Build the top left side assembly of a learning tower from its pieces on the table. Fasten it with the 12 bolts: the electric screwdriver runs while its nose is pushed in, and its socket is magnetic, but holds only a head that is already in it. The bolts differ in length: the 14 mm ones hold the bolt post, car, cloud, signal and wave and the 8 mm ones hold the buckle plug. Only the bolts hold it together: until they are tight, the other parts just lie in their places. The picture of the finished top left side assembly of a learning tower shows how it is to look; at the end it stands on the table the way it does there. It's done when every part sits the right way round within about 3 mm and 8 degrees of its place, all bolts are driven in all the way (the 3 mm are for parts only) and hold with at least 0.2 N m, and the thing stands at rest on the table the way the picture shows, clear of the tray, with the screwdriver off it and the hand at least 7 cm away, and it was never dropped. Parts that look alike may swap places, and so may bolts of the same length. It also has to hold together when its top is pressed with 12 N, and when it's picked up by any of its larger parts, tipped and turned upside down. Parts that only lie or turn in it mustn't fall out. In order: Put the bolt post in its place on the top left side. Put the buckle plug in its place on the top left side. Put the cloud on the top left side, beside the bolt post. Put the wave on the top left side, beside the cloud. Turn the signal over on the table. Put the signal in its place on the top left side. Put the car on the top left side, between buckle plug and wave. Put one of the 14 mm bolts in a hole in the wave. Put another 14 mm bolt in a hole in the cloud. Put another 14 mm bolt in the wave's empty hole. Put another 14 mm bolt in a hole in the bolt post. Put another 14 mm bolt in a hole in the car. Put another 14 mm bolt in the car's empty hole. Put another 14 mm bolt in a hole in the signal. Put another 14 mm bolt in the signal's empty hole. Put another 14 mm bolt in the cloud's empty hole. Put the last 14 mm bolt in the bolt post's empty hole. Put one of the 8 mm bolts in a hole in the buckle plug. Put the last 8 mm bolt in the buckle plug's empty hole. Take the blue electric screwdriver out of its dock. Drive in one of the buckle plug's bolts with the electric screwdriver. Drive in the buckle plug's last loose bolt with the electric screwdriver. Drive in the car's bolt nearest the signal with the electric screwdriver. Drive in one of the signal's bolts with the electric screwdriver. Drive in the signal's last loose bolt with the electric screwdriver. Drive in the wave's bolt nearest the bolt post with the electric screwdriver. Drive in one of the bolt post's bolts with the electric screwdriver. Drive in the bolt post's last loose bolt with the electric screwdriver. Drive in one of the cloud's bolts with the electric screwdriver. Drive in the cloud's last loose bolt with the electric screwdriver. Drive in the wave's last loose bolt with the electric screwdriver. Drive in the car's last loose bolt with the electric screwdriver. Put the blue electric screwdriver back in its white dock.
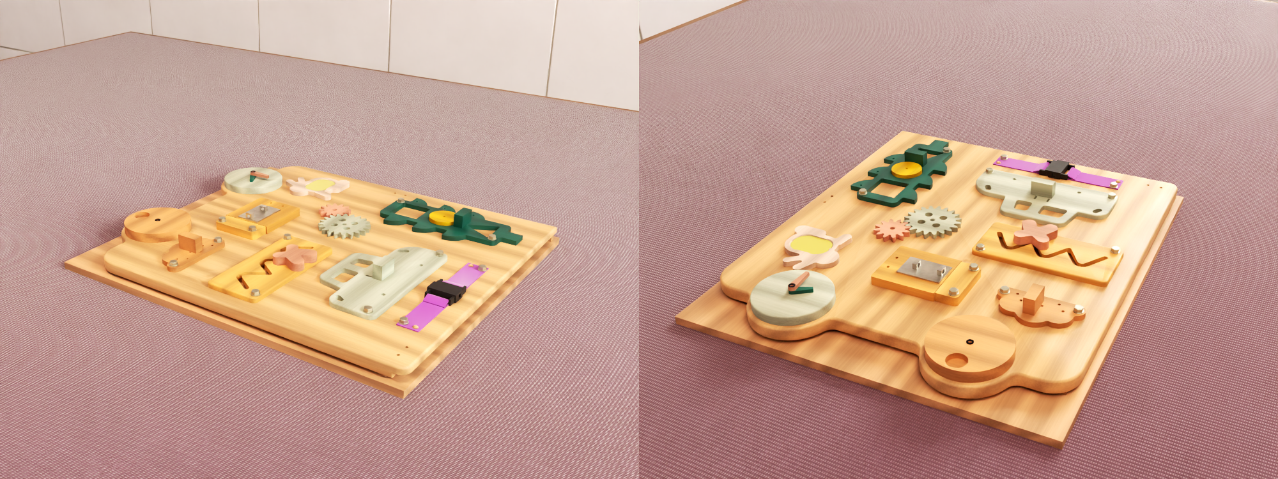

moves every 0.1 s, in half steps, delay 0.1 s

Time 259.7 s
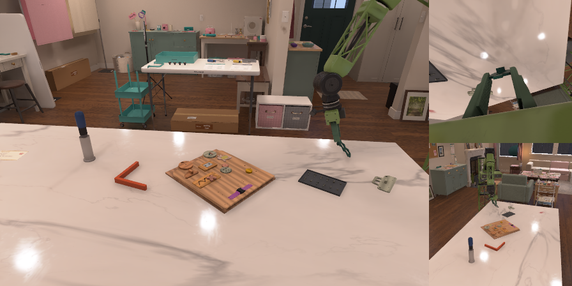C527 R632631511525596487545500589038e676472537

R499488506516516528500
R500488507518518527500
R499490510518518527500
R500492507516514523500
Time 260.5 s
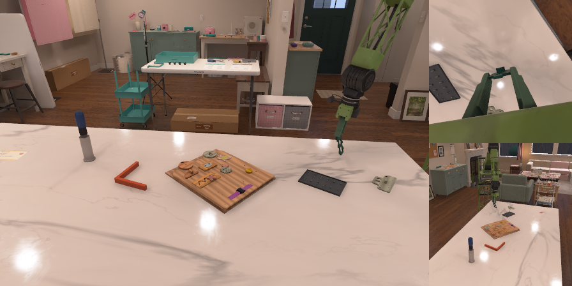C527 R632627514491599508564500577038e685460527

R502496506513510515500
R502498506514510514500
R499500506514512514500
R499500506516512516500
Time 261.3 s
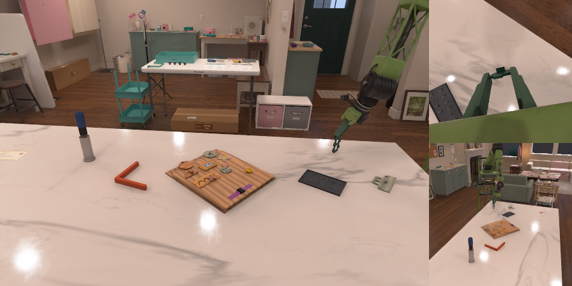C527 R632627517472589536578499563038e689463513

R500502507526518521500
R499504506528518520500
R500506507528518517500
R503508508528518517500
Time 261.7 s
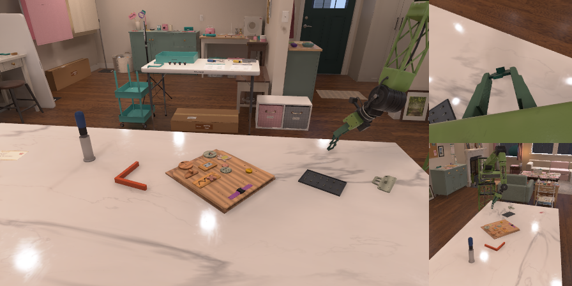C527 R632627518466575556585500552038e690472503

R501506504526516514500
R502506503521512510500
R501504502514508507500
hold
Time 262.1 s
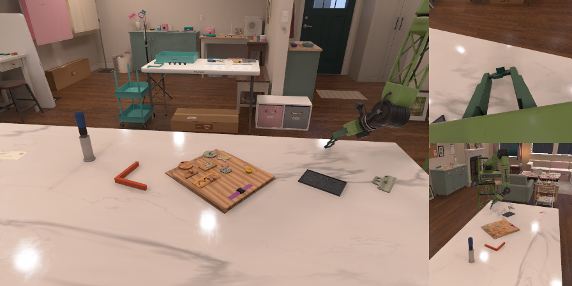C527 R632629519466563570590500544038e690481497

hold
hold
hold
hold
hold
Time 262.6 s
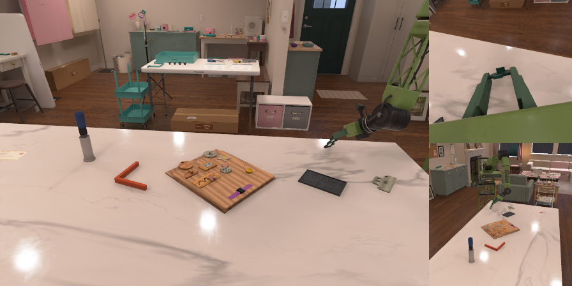C527 R632629519466562570590500544038e690482496

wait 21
R500502500
R502506499
R504510492
R509512484
R512514478
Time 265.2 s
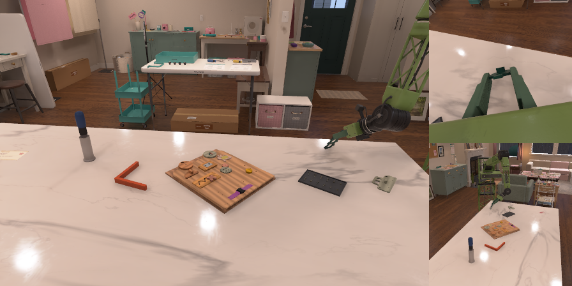C527 R633630518466562570590500544038e690483495

R512514475
R512516475497500499500
R513518477
R512518478491500497500
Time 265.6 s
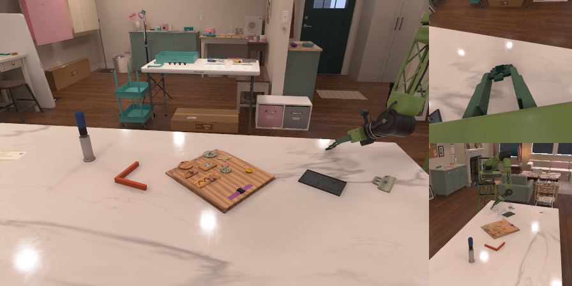C527 R636633513466563570590500544038e692486491

R512522478479500490500
R511522481471500486500
R510522479467500483500
R508524480467500483500
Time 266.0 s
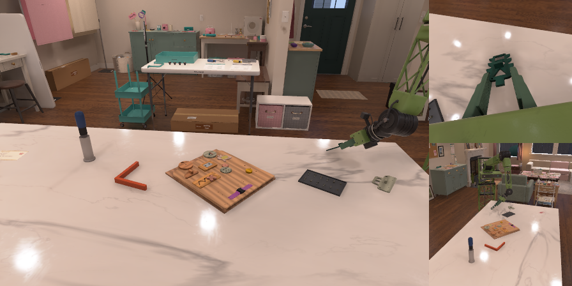C527 R638638508471575560590500544038e691482494

R508522483467500483500
R507524486467500483500
R507526486466500482500
R505528487466500482500
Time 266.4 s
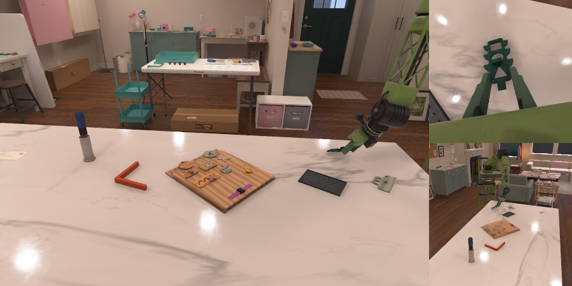C527 R640643504481590540590500544038e688479501

R505526489467500483500
R505524489468500485500
R504520492472500487500
R504516492475500488500
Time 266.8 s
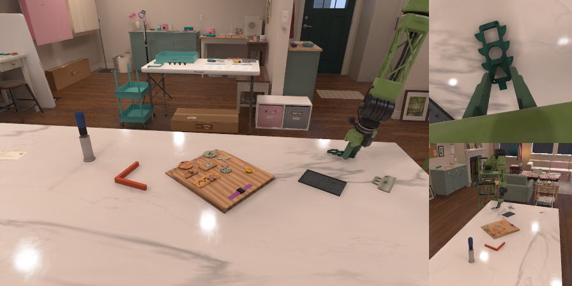C527 R641648501491598519590500544038e684479510

R503514493478500488500
R502510496479500490500
R502506496483500492500
R501502497489500495500
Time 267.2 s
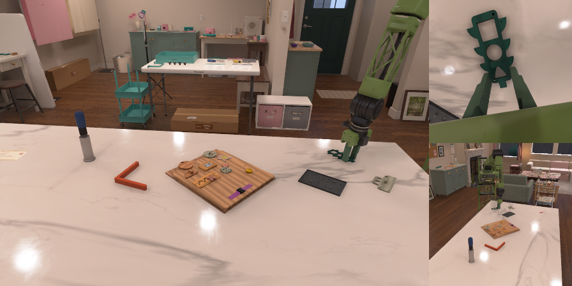C527 R641651500499600503590500544038e680480516

hold
hold
hold
hold
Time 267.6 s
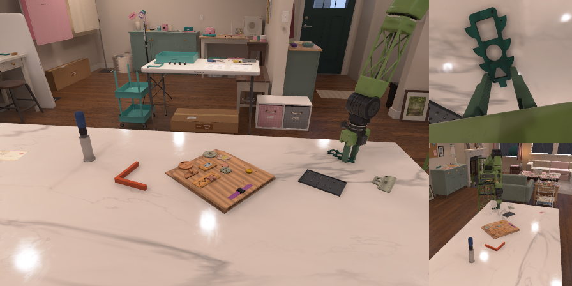C527 R641651500500600500590500544038e680480517

hold
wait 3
R500500500500500500515
R500500500500500500509
hold
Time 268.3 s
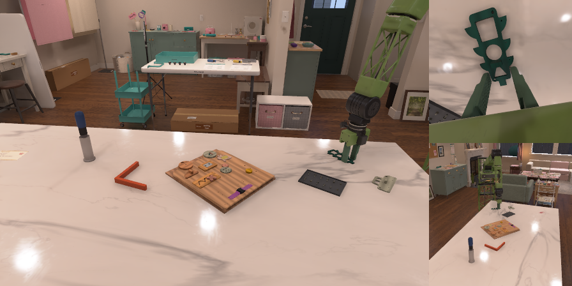C527 R641651500500600500590500544048e680480517

hold
hold
R500496500
R502490499
R502486499
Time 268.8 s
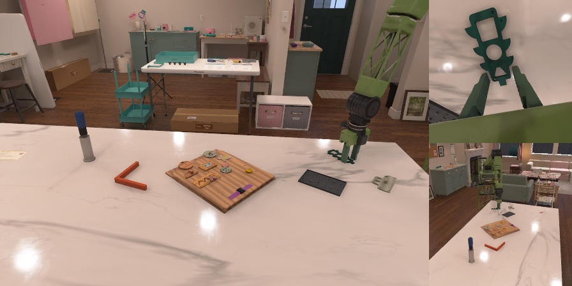C527 R641650500500600500590500544047e680479517

R502482499500498500468
R502478499500490500500
R500472500500478500500
R498478504500464500500
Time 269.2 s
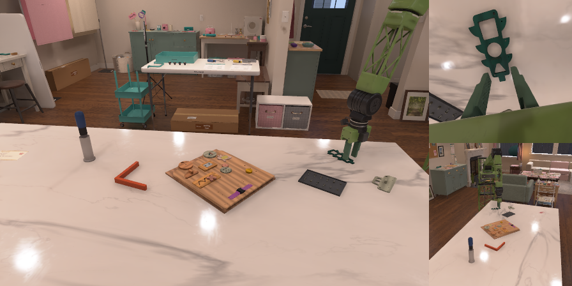C527 R642646500500600500587500549026e682475517

R497490509500452500500
R495500511500444500500
R495504511500438500500
R493506512500434500500
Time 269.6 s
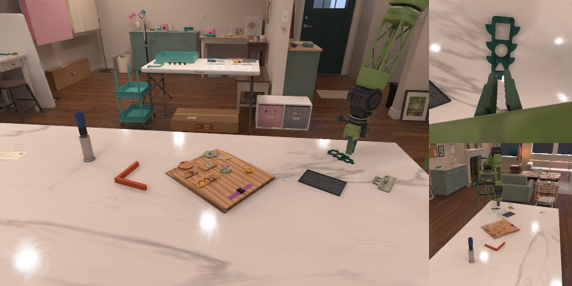C527 R641644501500600500563500578015e682474519

R493506512500432500500
R493504512500434500500
R495504511500434500500
R495506511500434500500
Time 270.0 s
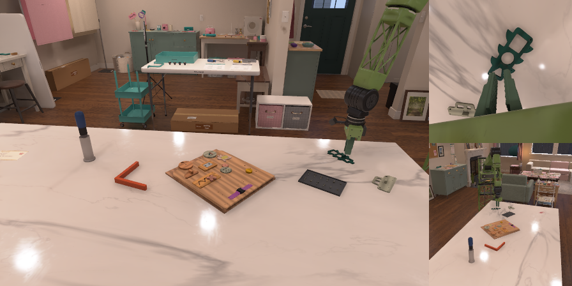C527 R640645504500600500517500598015e680475521

R496504508500434500500
R496502508500440500500
R496500508500450500500
R497500507500464500500
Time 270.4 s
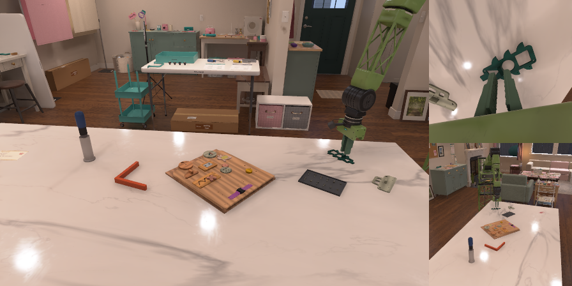C527 R639646506500600500471500596015e679475523

R499500503500476500500
R501500502500488500500
hold
hold
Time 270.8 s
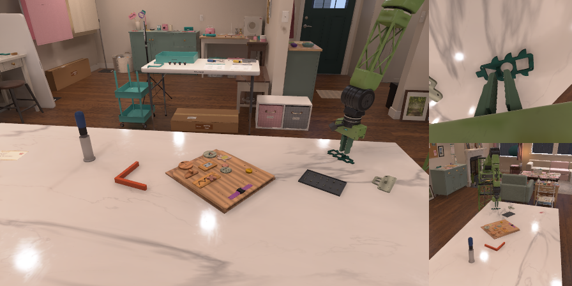C527 R638646507500600500456500590015e679475523

hold
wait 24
R499504498
R499508496503500501500
R501512494
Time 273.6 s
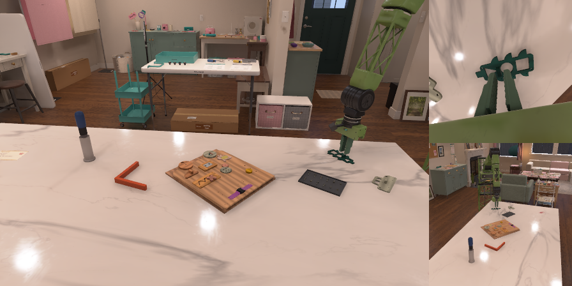C527 R638647506500600501456500590015e679476522

R502514496
R500516500
R499514498
R499510498500500500485
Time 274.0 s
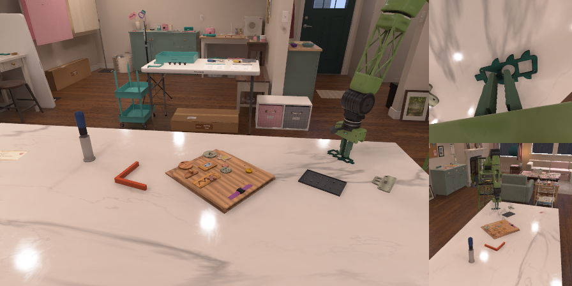C527 R638650506500600501456499590015e678479521

R500506500
hold
hold
hold
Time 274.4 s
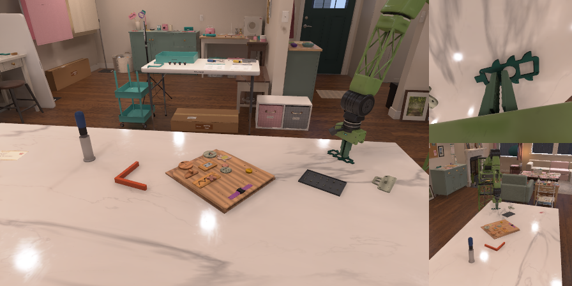C527 R638650506500600501456499590007e678480521

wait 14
R500498500
R500490500
R500472500
R502452499
R503440501
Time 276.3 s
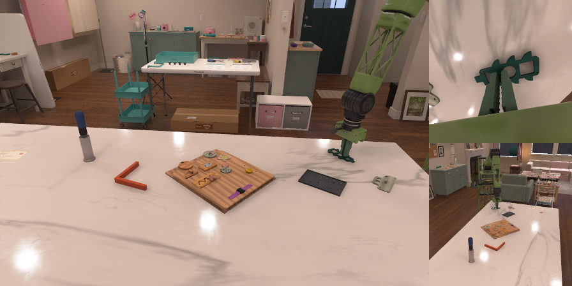C527 R638646506500600501456499590007e680474522

R501436502
R498444501
R500460500
R499480498
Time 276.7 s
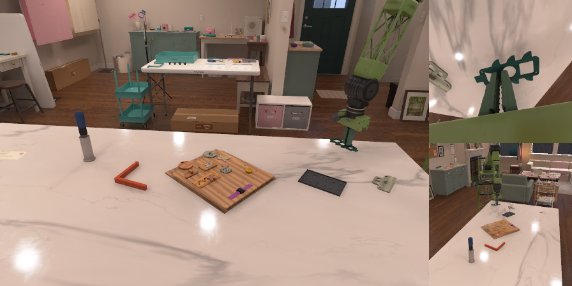C527 R639633506500600501456499590007e684465524

R500494500
hold
R500500500
hold
hold
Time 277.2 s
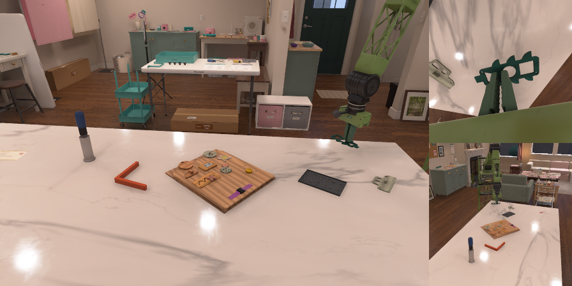C527 R639632506500600501456499590007e684464524

B503498502
B510494506
B519489511
B528484516
B535480520
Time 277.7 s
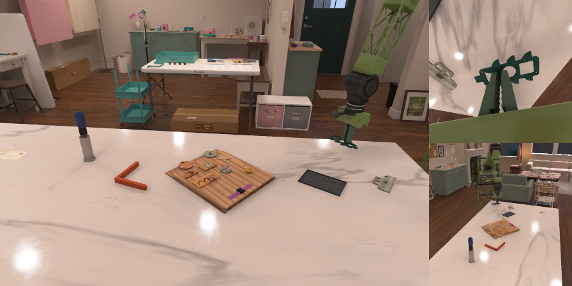C527 R634632502500600501454499589007e678464520

B541476524
B546471527
B550467530
B553464532
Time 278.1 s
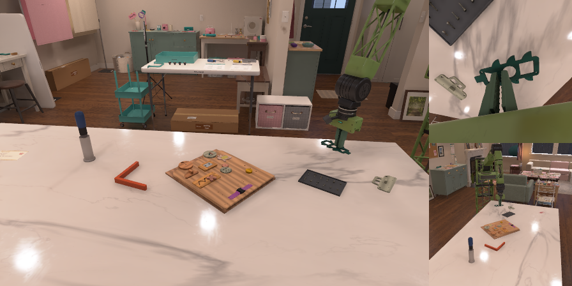C527 R620632489500600501448499585007e661464510

B554461533
B554459534
B553459534
B551458533
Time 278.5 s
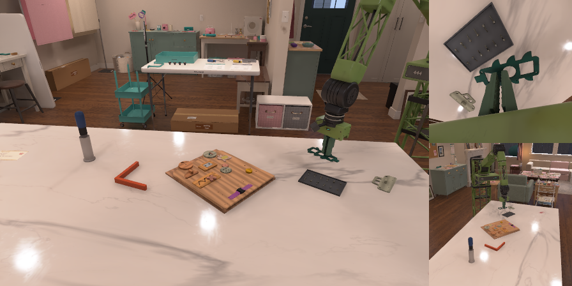C527 R602632474500600501439499579007e641464499

B546459531
B542461528
B536465525
B531469522
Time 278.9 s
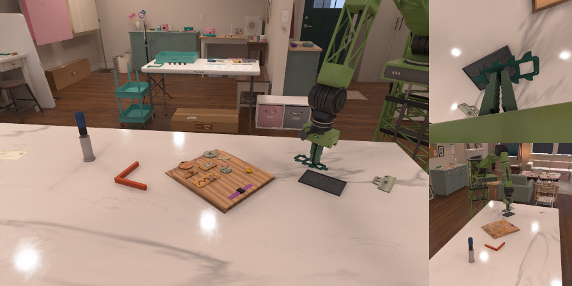C527 R587632460500600501432499574007e625464490

B524475518
B518481514
B511488509
B504494504
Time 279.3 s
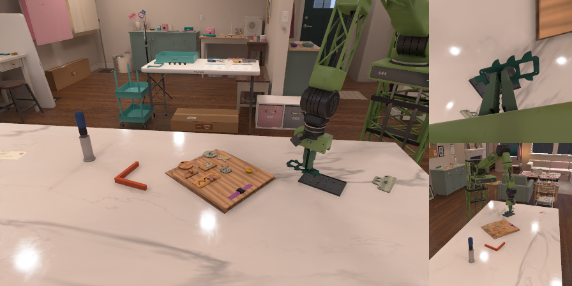C527 R580632453500600501429499570007e617464485

hold
hold
hold
hold
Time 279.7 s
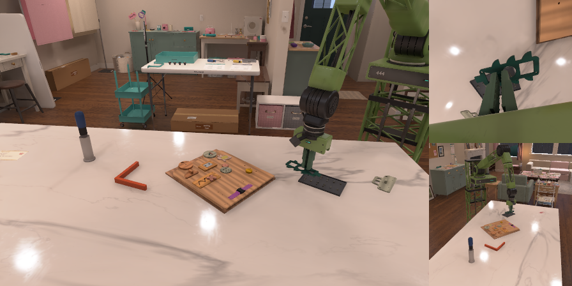C527 R580632453500600501428499570007e617464485

hold
hold
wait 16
R498500501
R492500503
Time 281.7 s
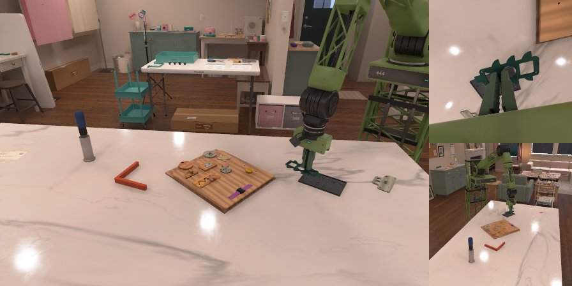C527 R580632453499600501428499570007e617464486

R482500505
R463502513500502500500
R442504522
R424508530500502500500
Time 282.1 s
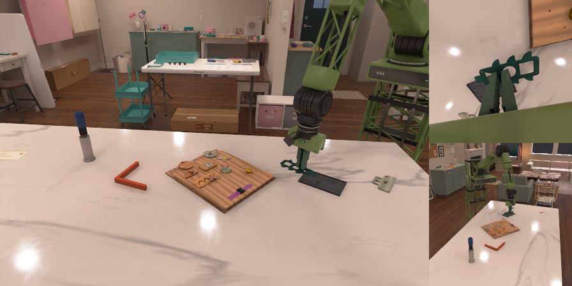C527 R572632456500600501429499570007e613466489

R411510533500502500500
R405510535500502500500
R408512538500502500500
R414516536
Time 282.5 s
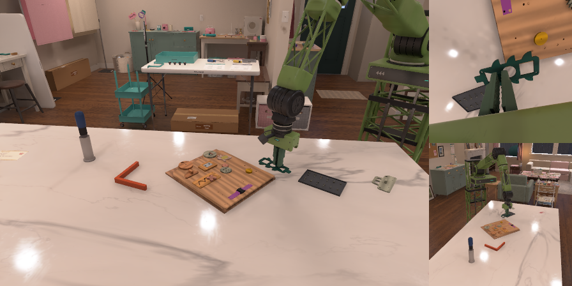C527 R553635464501600501430500571007e602473498

R421522534498502501500
R436530524
R454534514
R474528508
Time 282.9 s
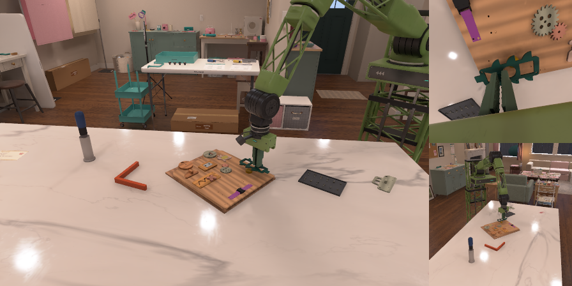C527 R539641469501600501431500572007e594482504

R488518503
R496508501
hold
hold
